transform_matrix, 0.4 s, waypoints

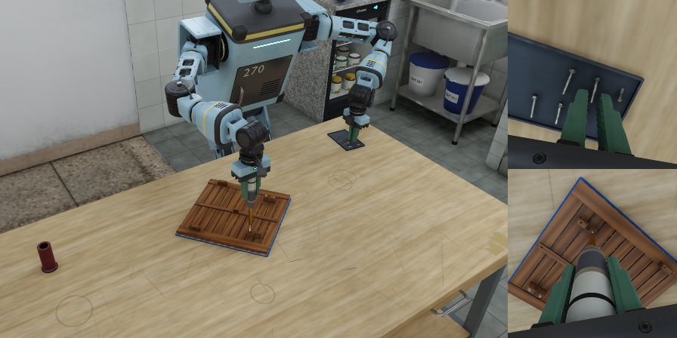R 607 -395 191, 1 0 -100, 2 -100 0, 31. L 339 311 27, 0 0 -100, 100 -1 0, 12. Base. Camera 1628 -1096 1143, -67 47 -57, 56 83 3
right matrix: 1.000 0.016 0.006 0.607 0.016 -1.000 0.004 -0.395 0.006 -0.004 -1.000 0.191; gripper: 0.031
left matrix: 0.015 1.000 0.000 0.339 1.000 -0.015 -0.005 0.311 -0.005 0.000 -1.000 0.027; gripper: 0.012
base: 0.000 0.000 0.000

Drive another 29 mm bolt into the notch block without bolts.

right matrix: 1.000 0.016 0.006 0.605 0.016 -1.000 0.004 -0.395 0.006 -0.004 -1.000 0.182; gripper: 0.001
left matrix: 0.015 1.000 0.000 0.339 1.000 -0.015 -0.005 0.312 -0.005 0.000 -1.000 0.027
